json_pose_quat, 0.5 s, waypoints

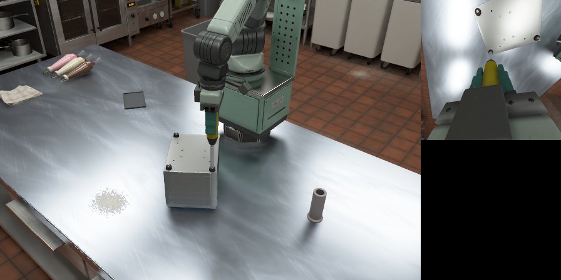R 436 189 305, 0 0 -100, -86 -51 0, 32. Camera 1136 790 892, -62 -54 -57, -66 75 0
{"arm": {"position": [0.436, 0.189, 0.305], "rotation": [0.000, 0.870, -0.493, 0.002], "gripper": 0.032}}

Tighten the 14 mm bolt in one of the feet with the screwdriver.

{"arm": {"position": [0.436, 0.189, 0.301], "rotation": [0.001, 0.870, -0.493, 0.003], "gripper": 0.000}}
